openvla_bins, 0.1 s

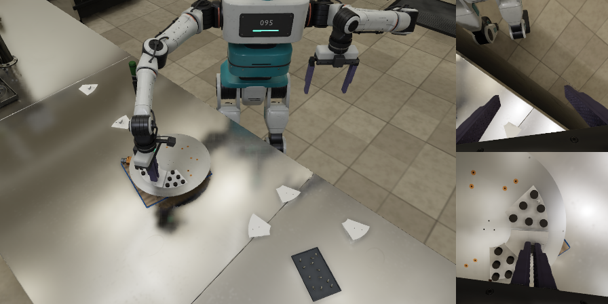R -266 89 1188, -2 65 76, -19 74 -64, 7. L 353 -228 1186, -2 65 76, 100 -2 5, 128. Base. Camera 1025, 1 -65 -76

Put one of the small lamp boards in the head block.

128 129 129 128 128 128 0 128 128 128 128 128 128 255 128 128 128
